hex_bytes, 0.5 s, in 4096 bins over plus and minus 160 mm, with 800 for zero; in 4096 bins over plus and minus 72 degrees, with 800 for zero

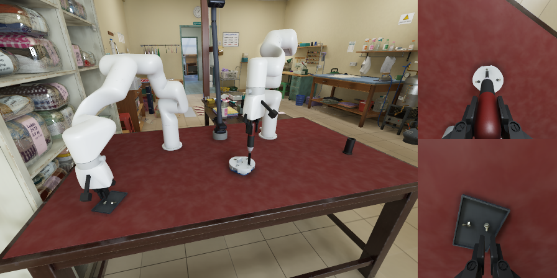R -417 477 587, -3 98 18, -99 0 -13, 8. L 186 297 787, -1 100 0, -74 0 -67, 30. Camera 527, -1 41 91, 100 2 0

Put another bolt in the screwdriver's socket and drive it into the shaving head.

800800800800800800E5880F7FC820800800800FFF
